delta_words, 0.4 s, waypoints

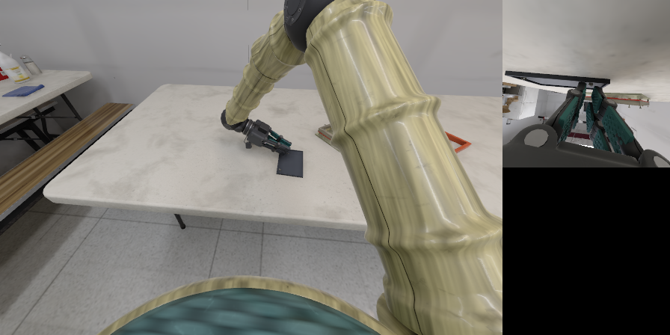R 130 461 583, 88 43 -21, 31 -18 93, 13. Base. Head 6 44. Camera 1257, 0 70 71, 100 0 0

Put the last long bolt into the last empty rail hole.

R right 1 up 22 away 4 tipnear 9 tipleft 3
